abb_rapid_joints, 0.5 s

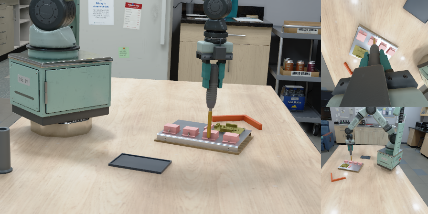R joints -40 39 -7 100 6 41 54, 408 258 197, 0 0 -100, -41 -91 0, 31. Camera 1439 -890 502, -71 66 -24, 67 74 4
MoveAbsJ [-40.0,39.3,-6.6,100.0,6.5,41.2,54.3], vmax, fine, tool0;
g_MoveTo 31.1;

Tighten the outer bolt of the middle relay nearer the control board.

MoveAbsJ [-39.8,39.6,-6.4,100.2,6.7,40.5,54.1], vmax, fine, tool0;
g_MoveTo 0.0;
